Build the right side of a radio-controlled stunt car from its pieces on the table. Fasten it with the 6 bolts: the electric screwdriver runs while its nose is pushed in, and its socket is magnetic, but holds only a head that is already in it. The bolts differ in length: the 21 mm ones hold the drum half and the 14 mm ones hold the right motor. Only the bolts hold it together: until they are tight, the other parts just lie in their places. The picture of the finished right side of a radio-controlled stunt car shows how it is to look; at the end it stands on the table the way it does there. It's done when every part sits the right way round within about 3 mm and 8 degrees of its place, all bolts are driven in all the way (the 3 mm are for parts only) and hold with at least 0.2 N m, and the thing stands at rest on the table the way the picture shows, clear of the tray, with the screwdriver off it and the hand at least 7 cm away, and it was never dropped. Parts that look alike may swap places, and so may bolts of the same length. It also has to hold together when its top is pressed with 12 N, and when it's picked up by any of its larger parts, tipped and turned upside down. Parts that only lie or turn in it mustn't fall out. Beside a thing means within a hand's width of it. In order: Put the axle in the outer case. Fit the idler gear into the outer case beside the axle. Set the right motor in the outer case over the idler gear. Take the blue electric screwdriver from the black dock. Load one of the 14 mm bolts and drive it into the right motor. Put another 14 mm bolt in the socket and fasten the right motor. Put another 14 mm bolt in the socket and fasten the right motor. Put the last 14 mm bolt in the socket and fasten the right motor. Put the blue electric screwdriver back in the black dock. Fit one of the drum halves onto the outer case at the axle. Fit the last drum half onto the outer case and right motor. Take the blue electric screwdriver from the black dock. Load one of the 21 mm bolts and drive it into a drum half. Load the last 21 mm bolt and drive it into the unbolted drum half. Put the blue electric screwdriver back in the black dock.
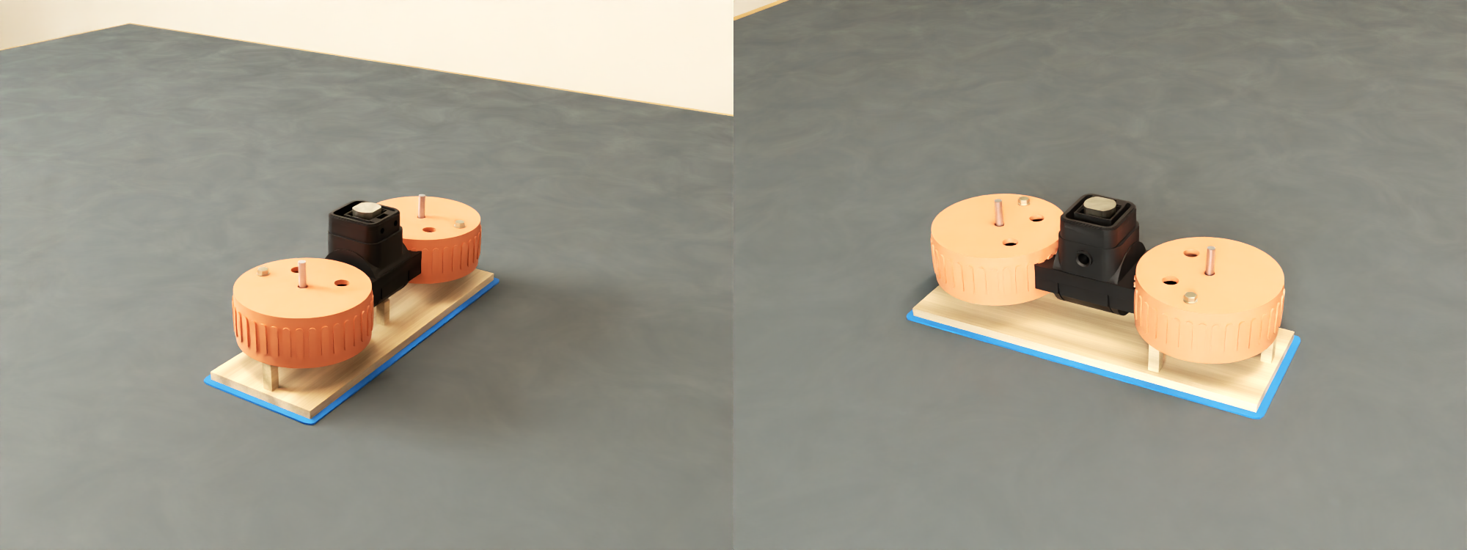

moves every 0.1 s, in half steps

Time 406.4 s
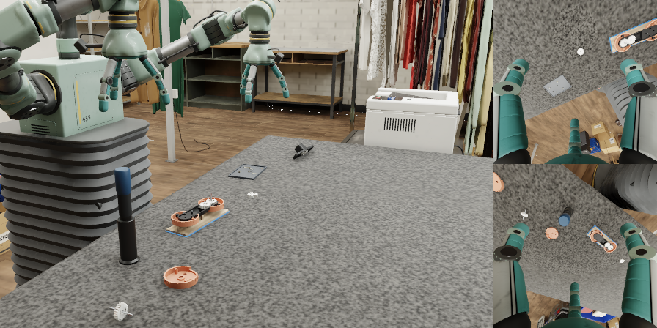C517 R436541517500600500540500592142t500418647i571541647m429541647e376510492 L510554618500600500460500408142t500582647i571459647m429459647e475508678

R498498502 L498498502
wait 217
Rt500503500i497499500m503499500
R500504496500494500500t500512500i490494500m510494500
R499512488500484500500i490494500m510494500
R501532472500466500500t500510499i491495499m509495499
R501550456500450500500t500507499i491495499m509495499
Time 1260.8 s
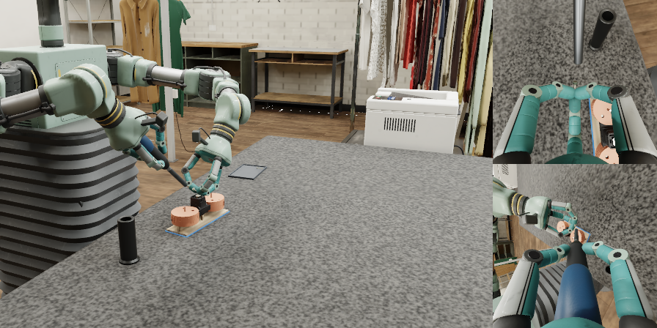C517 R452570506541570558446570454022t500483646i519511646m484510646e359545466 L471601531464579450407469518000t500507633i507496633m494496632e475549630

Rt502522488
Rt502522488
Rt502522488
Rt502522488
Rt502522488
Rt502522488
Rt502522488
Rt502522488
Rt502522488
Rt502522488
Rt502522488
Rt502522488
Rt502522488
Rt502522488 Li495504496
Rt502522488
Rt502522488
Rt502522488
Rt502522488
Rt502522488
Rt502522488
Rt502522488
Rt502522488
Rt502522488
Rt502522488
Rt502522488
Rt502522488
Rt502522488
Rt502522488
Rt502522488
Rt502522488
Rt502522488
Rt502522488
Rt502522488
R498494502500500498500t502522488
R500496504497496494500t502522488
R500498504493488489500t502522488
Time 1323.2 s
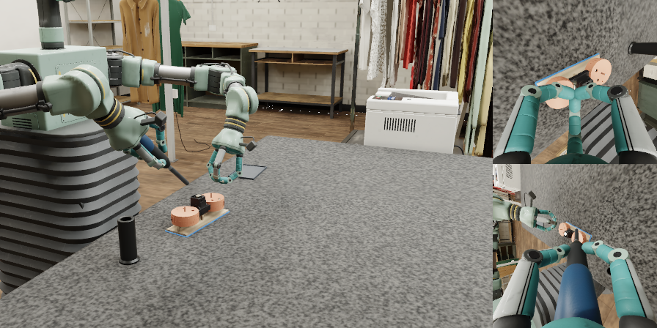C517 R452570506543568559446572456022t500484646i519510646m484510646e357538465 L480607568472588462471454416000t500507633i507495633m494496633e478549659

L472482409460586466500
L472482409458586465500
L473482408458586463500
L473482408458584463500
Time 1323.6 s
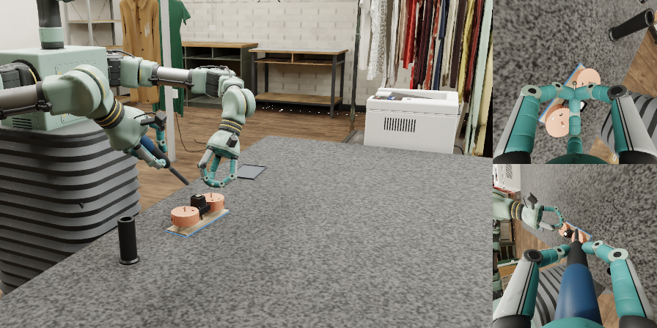C517 R452570506543568559446572456022t500484646i519510646m484510646e357538465 L476605553468584457430448451000t500507633i507495633m494496633e478550647

L472482409457582461500
L472484415458578463500
L475484420460570464500
L481486436466556470500
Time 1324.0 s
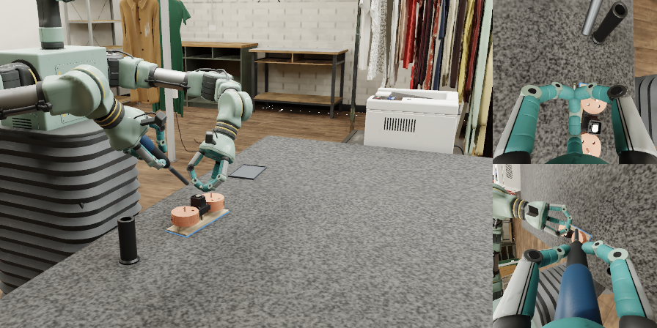C517 R452570506543568559446572456022t500484646i519510646m484510646e357538465 L472603539465581453409459496000t500507633i507495633m494496633e476551636

L486488451475542477500
L493492471484526486500
hold
L498496496
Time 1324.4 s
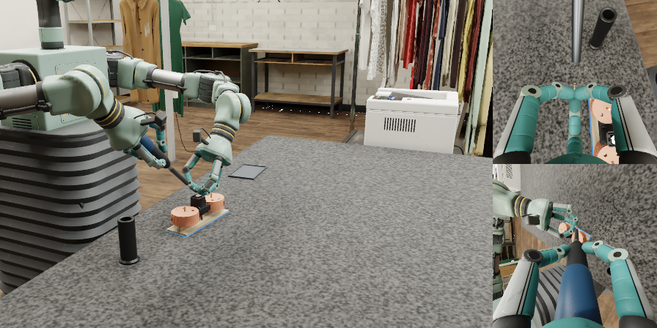C517 R452570506543568559446572456022t500484646i519510646m484510646e357538465 L471602532464579450407469517000t500507633i507495633m494496633e475552630

hold
hold
hold
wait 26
R498496504496494496500
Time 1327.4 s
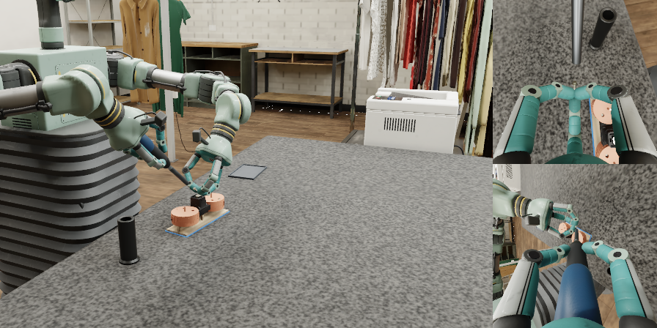C517 R452570506543568559446572456022t500484646i519510646m484510646e357538465 L471601532464579450407469518000t500507633i507495633m494496633e474552630

R501498506491488489500
R503500508484476480500
R505504509479464470500
R505506509474454463500
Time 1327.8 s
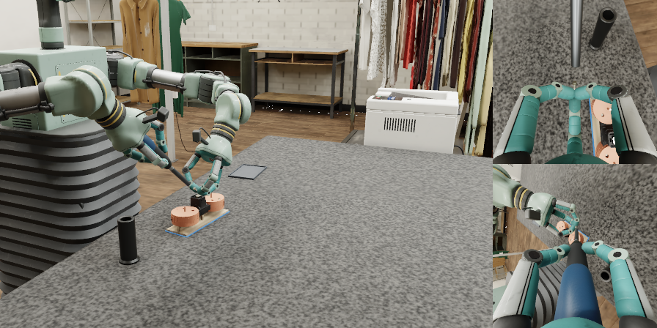C517 R453570507543569559461573444022t500484646i519510646m484510646e357539465 L471601532464579450407469518000t500507633i507495633m494496633e474552630

R507508511469448457500
R507508511467446455500
R508508513467448455500
R507508511471454461500
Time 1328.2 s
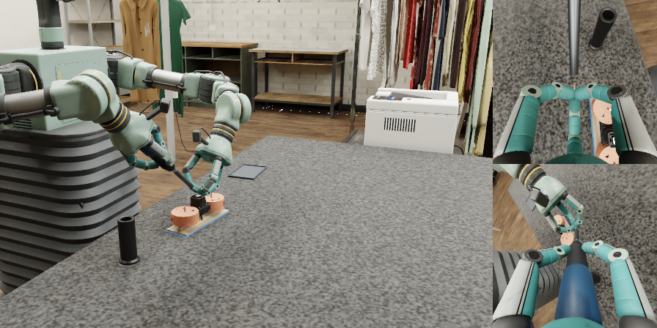C517 R454572509542569559495567426022t500484646i519510646m484510646e359540466 L471601532464579450407469518000t500507633i507495633m494496633e474552630

R505506511478464468500
R505504511486476479500
R503502510 L498496502
R503502510
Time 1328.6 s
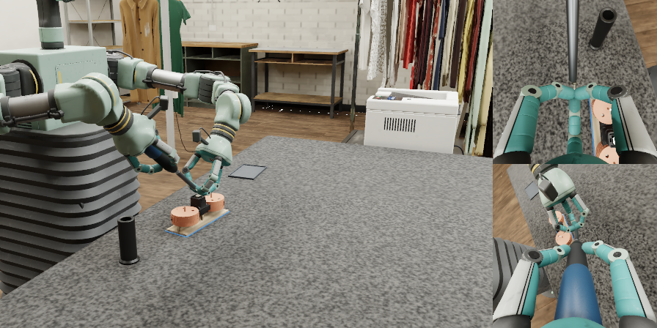C517 R455574510542568560513561421022t500484646i519510646m484510646e360542466 L471601532464579450407469518000t500507633i507495633m494496633e474552630

R501500508502502502500
R499500506512520519500
R497498506524542536500 L498496504
R497496506534558549500
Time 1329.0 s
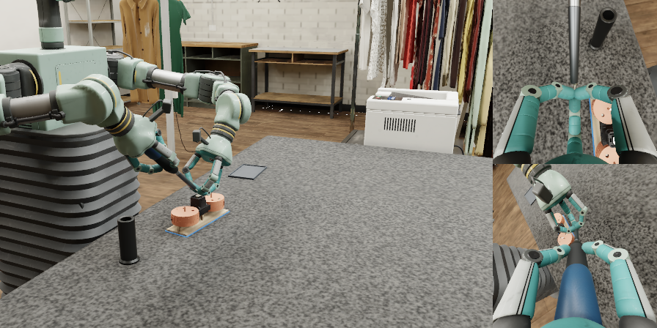C517 R455574510542568560498566425022t500484646i519510646m484510646e361542466 L471601532464579450407469518000t500507633i507495633m494496633e474552630

R497496506538566554500
R501494506541568556500
R502494504541568556500e508490501
R504494504541568558500
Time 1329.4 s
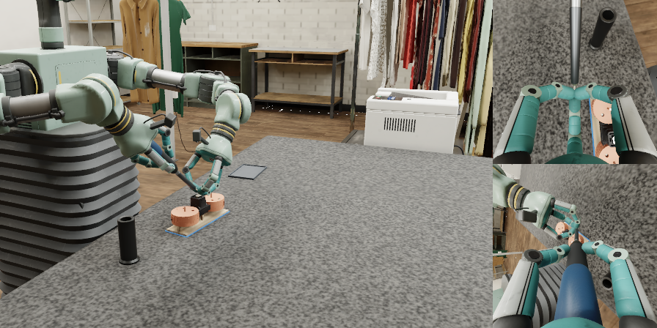C517 R455574511543568559454573449022t500484646i519510646m484510646e360541466 L471601532464579450407469518000t500507633i507495633m494496633e474552630

R504494502541568558500
R502496500541568558500
R500498500541570558500
R498498502541570556500
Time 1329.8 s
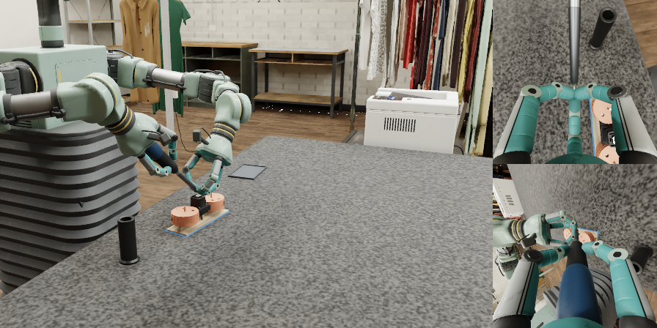C517 R456574510543569558424563482022t500484646i519510646m484510646e361540466 L471601532464579450407469518000t500507633i507495633m494496633e474551630

R498498502534560549500
R496496504514524521500
R497494506490484487500
R499494506471454461500
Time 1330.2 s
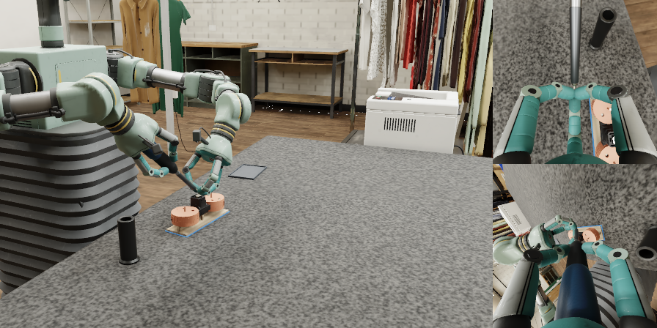C517 R456574510544569558415553501022t500484646i519510646m484510646e360539466 L471601532464579450407469518000t500507633i507495633m494496633e474552630

R499494506462438448500i467482477
R498496504461434444500
R498498504461432444500
R496498504459432444500
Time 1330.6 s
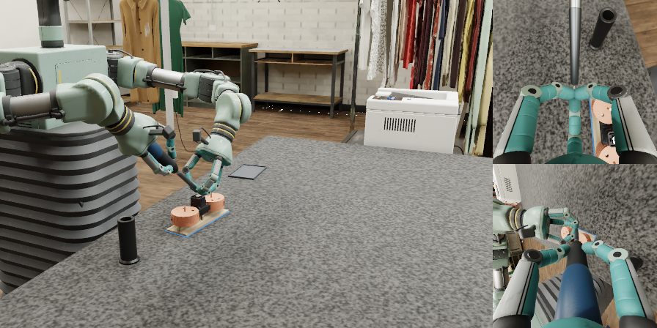C517 R456574511543568559435569468022t500484646i519510646m484510646e360541466 L471601532464579450407469518000t500507633i507495633m494496633e474551630

R496498504457432442500
R496498504455432443500e506500501
R496498504457432442500
R496498504457430442500
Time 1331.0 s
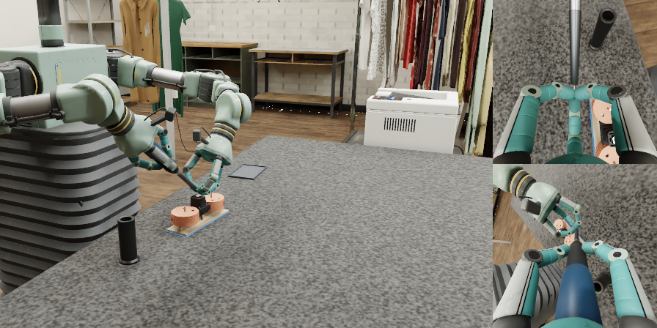C517 R456574511543568559475572435022t500484646i519510646m484510646e361541466 L471601532464579450407469518000t500507633i507495633m494496633e474551630

R496498504464440450500
R498498504486476479500
R500496504510514513500
R500494504527546539500m530483477
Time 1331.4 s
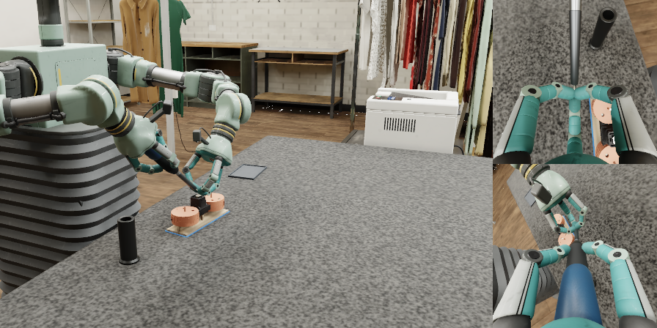C517 R455575511542568560497567426022t500484646i519510646m484510646e361542466 L471601532464579450407469518000t500507633i507495633m494496633e474551630

R500494504536560550500
R500496504539566556500
R500496502541568556500
R500496502541570558500
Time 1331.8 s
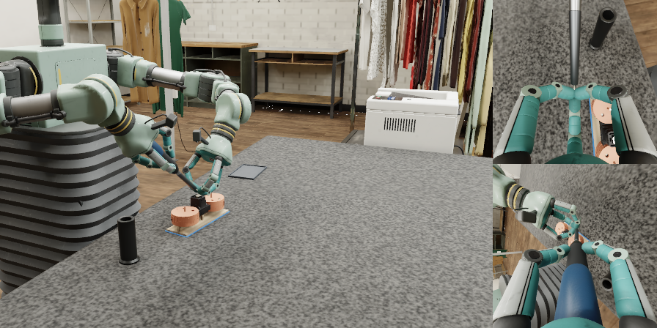C517 R456574511543568559454573449022t500484646i519510646m484510646e361541466 L471601532464579450407469518000t500507633i507495633m494496633e474551630

R500496502541570558500e506490501
R500496502541570558500 Le499508494
R498496502538564554500e506490501
R498496502529546539500 Le499512494
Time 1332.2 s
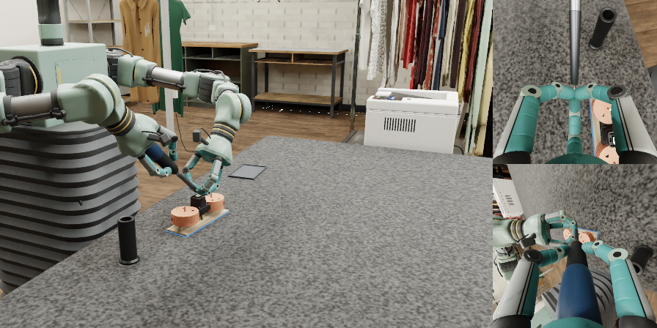C517 R456575511543569558422561486022t500484646i519510646m484510646e361541466 L471602532464579450407469518000t500507633i507495633m494496633e474551630

R496490500e504488500
R494488497
R491484495
R489478491496496496500
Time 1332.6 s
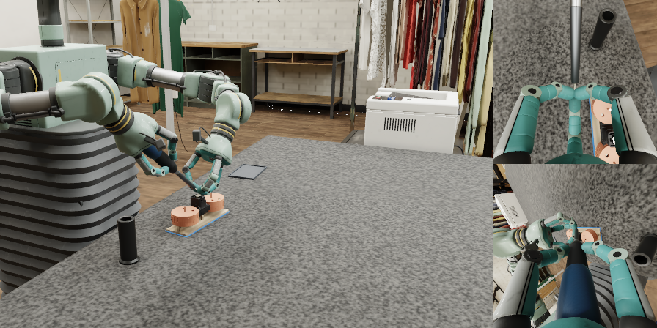C517 R455573510543569558417556495022t500484646i519510646m484510646e360539466 L471601532464579450407469518000t500507633i507495633m494496633e474552630

R489480489493490491500
R487478489484476480500
R487480491479464470500 L498498502
R485480494472454463500
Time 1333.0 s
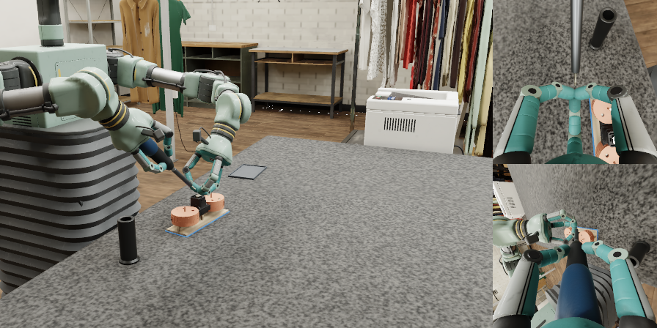C517 R454571508543569558425563481022t500484646i519510646m484510646e358538466 L471601532464579450407469518000t500507633i507496633m494496633e474552630

R485482494471452461500 L496498502
R488486497477464472500
R490490499
R494492501
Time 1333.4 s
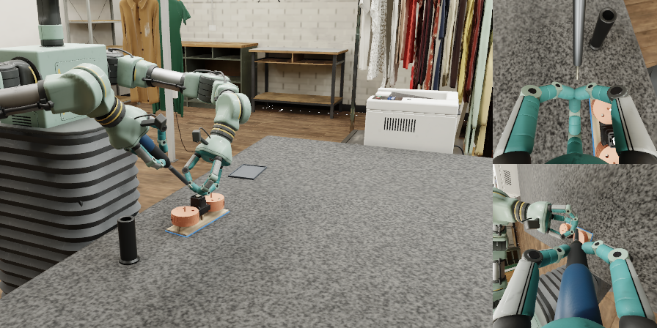C517 R452570507543569558440570461022t500484646i519510646m484510646e357538465 L471601532464579450407469518000t500507633i507496633m494496633e474552630

hold
hold
hold
hold
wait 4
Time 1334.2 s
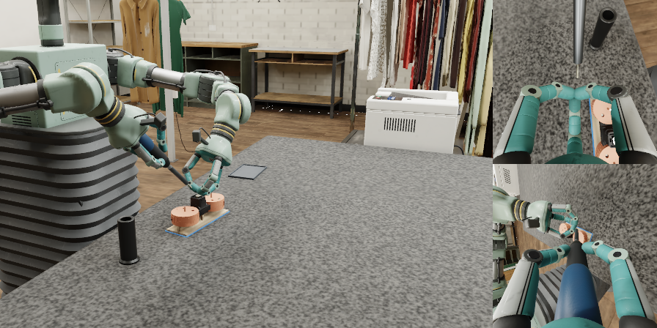C517 R452569507543569558441570460022t500484646i519510646m484510646e357538465 L471601532464579450407469518000t500507633i507496633m494496633e474552630

hold
hold
hold
hold
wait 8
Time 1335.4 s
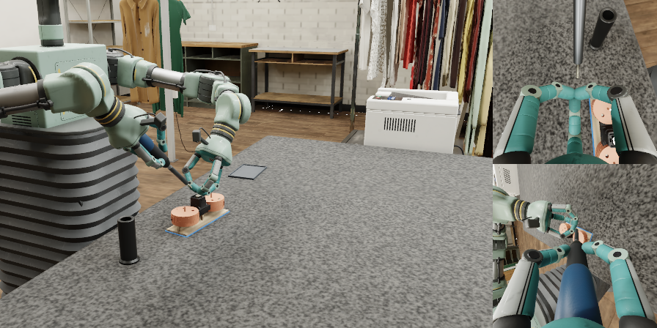C517 R452569507543569558441570460022t500484646i519510646m484510646e357538465 L471601532464579450407469518000t500507633i507496633m494496633e474552630

hold
R498494502 L499496506
R496490498 L502494514502500498500
R494486499498502502500 L505490526504498498500
R492482503497502506500 L510482549508496497500
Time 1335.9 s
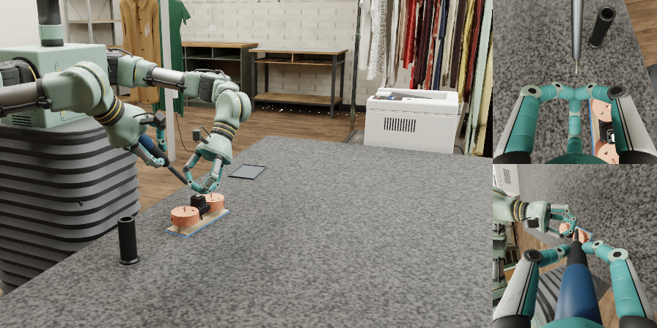C517 R452569506543570558440570460022t500484646i519510646m484510646e357538465 L471601533465580451406470517000t500507633i507496633m494496633e475551631

R494482515496506515500 L513476575514492498500
R498486534493508525500 L517468601518490496500
R502492556488514536500 L522462620522486496500
R511500579483518544500 L525458632522486496500
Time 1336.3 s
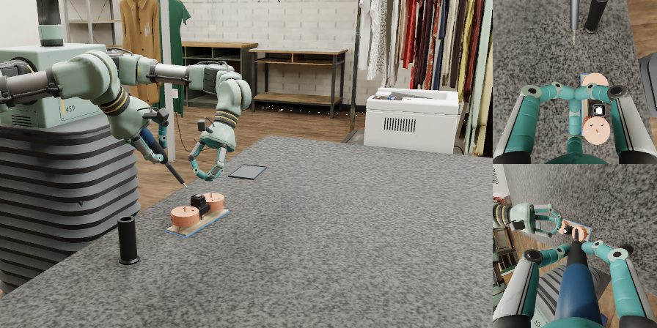C517 R451567511536577553430559461022t500484646i519510646m484510646e361534466 L474597548469585457405470509000t500507633i507496633m494496633e477546642

R519506598478522551500 L526454638524484495500
R527514610476526555500m530483478 L526454636524484495500
R529516617472528557500 L525454634523484493500
R529516617470530556500 L525456632523484493500
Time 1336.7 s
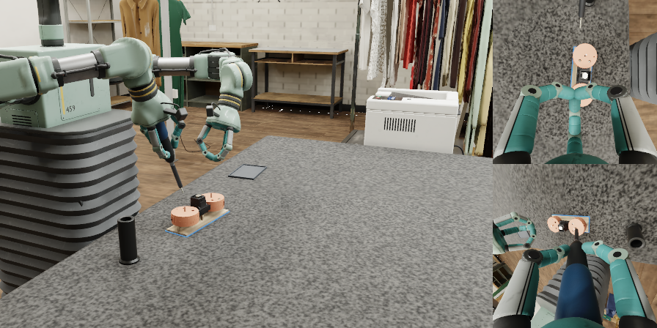C517 R455571527517590539411531466022t500484646i519510646m484510646e379527472 L479590569476590465404473497000t500507633i507496633m494496633e479537658

R529516617468530552500 L527456632523484493500
R527520610467530548500 L527456634523484493500
R522526602471528542500 L525454634523484493500
R517532583474524533500 L523454634523484491500
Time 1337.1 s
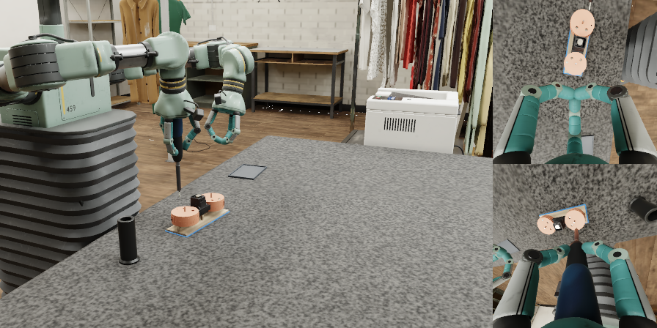C517 R458574541499597524403505476022t500484646i519510646m484510646e401519486 L483585587481594473404477487000t500507633i507496633m494496633e477529672

R513536563479518525500 L523454632523484491500
R509536541486512516500 L523456632523484489500
R503534524i467483477 L523456630523482489500
R499526510 L521456630523482489500
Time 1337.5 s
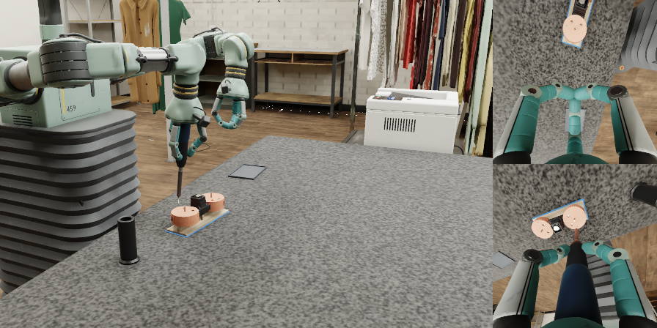C517 R460581549490598515402492484022t500484646i519510646m484510646e411519496 L488578610489598484404485475000t500507633i507496633m494496633e472521686

R496518504 L519454631521482490500
L521456628521482490500
L520458627521482490500
L521460616519484490500
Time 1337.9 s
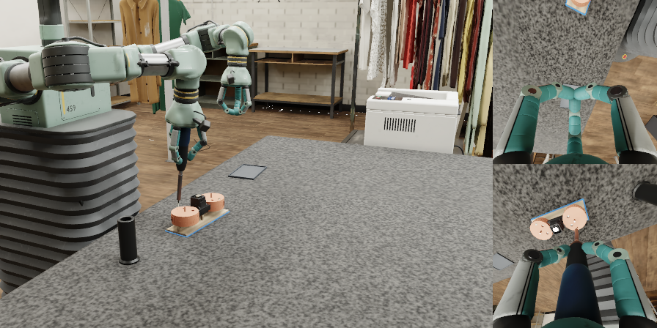C517 R460583550490598515402492484022t500484646i519510646m484510646e412521496 L491572631495600493407493464000t500507633i507496633m494496633e466516698

L517464601517486490500
L513472577513490492500
L506480552509492495500
L503486528
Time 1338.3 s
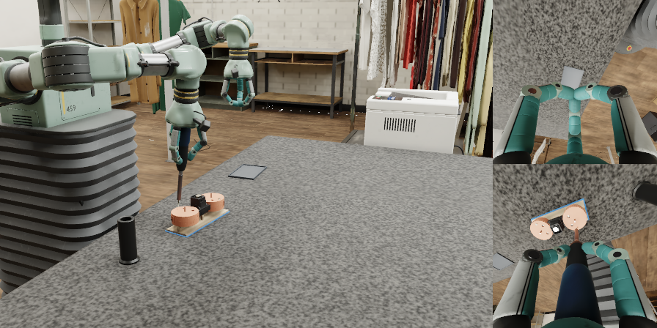C517 R460583550490598515402492484022t500484646i519510646m484510646e412521496 L494568643499600499409499459000t500507633i507496633m494496633e461514705

L499492512
hold
hold
hold
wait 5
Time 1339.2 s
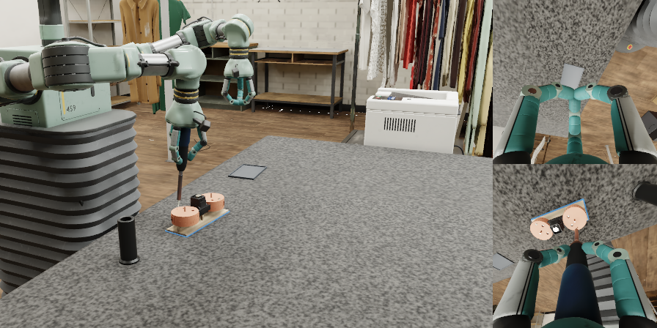C517 R460583550490598515402492484022t500484646i519510646m484510646e412521496 L494567644500600500409500458000t500507633i507496633m494496633e460513706

hold
hold
hold
hold
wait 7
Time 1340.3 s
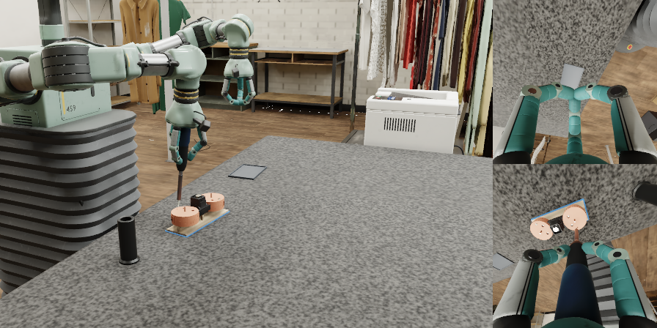C517 R460583550490598515402492484022t500484646i519510646m484510646e412521496 L494567644500600500409500458000t500507633i507496633m494496633e460513706

hold
hold
hold
hold
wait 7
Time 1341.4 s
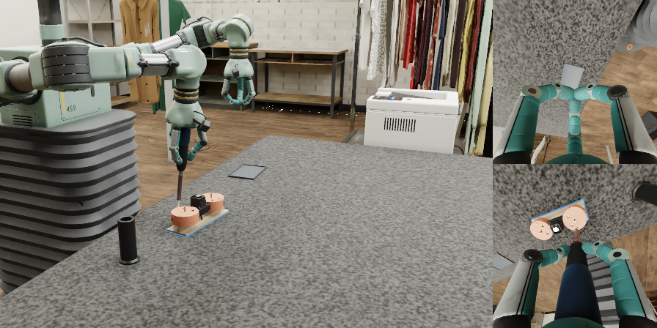C517 R460583550490598515402492484022t500484646i519510646m484510646e412521496 L494567644500600500409500458000t500507633i507496633m494496633e460513706

hold
hold
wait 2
R494498499
R492502499
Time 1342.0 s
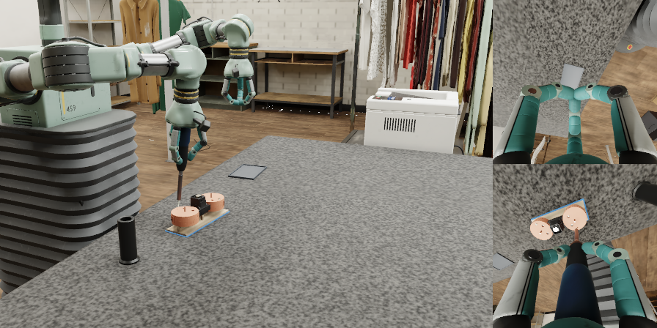C517 R460583550490598515402492484022t500484646i519510646m484510646e412521496 L494567644500600500409500458000t500507633i507496633m494496633e460513706

R490504499
R490506499
R492506499
R494504499i467483476
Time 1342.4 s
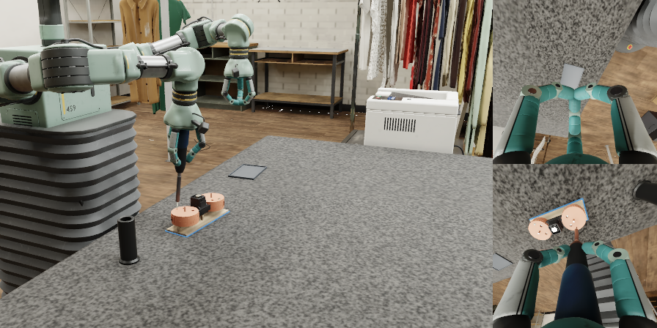C517 R459584550490598515402492484022t500484646i519510646m484510646e411522495 L494567644500600500409500458000t500507633i507496633m494496633e460513706

R496502498
R496500498
R496500498
R498500498
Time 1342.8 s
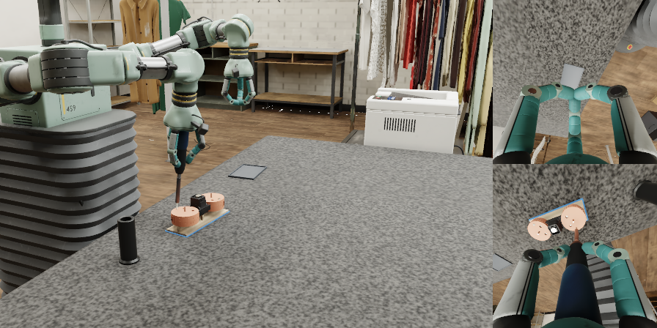C517 R459585550490598515402492484022t500484646i519510646m484510646e411522495 L494567644500600500409500458000t500507633i507496633m494496633e460513706

hold
R498498498
R498498498
R498496496
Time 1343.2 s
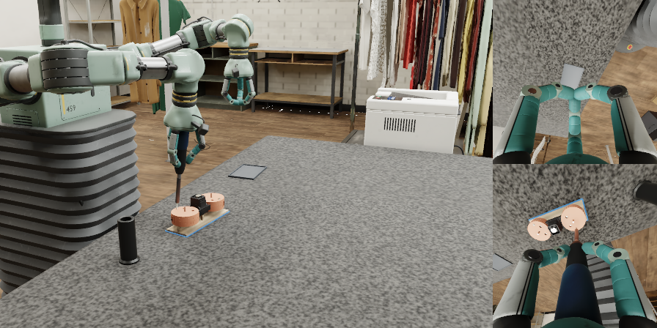C517 R459585550489598515402492484022t500484646i519510646m484510646e411522495 L494567644500600500409500458000t500507633i507496633m494496633e460513706

hold
R498496496m531484477
R500496498
R500496498500500500500
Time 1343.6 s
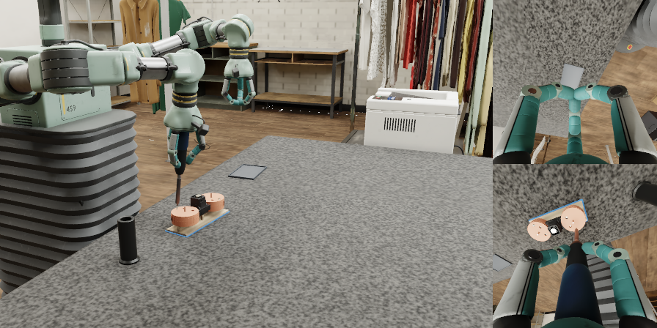C517 R459585549489598515402492484022t500484646i519510646m484510646e411522495 L494567644500600500409500458000t500507633i507496633m494496633e460513706

R500496498
hold
R496498500498500498500
R492498503496500496500
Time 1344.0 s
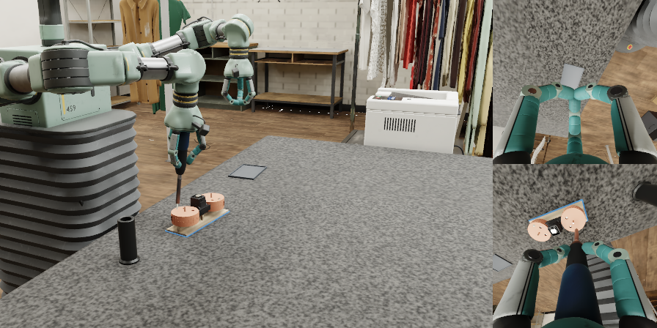C517 R459585549489598515402492484022t500484646i519510646m484510646e411522495 L494567644500600500409500458000t500507633i507496633m494496633e460513706

R489496507493500495500
R487494512491500493500
R487496512491500493500
R487496514491500493500
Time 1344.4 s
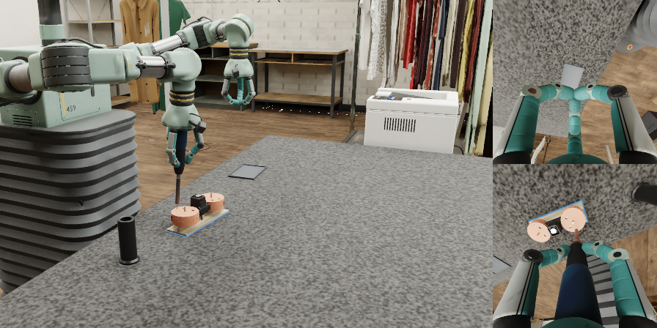C517 R458585551493599511401494485022t500484646i519510646m484510646e411521496 L494567644500600500409500458000t500507633i507496633m494496633e460513706

R485498514491500493500
R485498514491500493500i467482476
R485498512491500491500
R485498512491500493500
